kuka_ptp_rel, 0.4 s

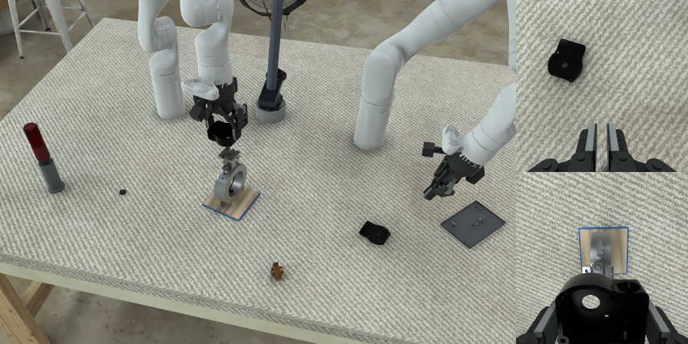R joints 45 20 8 92 -6 65 -53, 400 -35 253, 1 6 -100, -31 -95 -6, 68. L joints -71 37 -44 108 8 55 120, 374 486 135, 1 -36 -93, -100 7 -4, 9. Camera 1250 253 989, -69 -16 -70, -23 97 0

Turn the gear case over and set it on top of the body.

R: PTP_REL {A1 1.42, A2 1.48, A3 -0.04, A4 0.62, A5 1.85, A6 -0.91, A7 -1.03}
R: GRIP(59.5)
L: PTP_REL {A1 -2.81, A2 0.85, A3 2.65, A4 -0.10, A5 11.13, A6 -4.24, A7 9.27}
L: GRIP(9.5)
